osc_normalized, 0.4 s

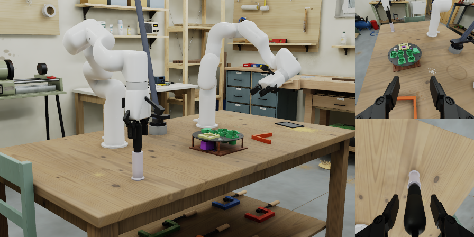R 523 -562 177, 2 -1 -100, 26 -97 1, 62. L 443 284 242, -23 -87 -44, -97 26 0, 60. Camera 1681 -1496 498, -70 69 -18, 70 72 0

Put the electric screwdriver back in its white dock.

[0.000, 0.000, 0.031, 0.000, 0.000, 0.000, -0.40, 0.000, 0.000, 0.000, 0.000, 0.000, 0.000, -0.34]
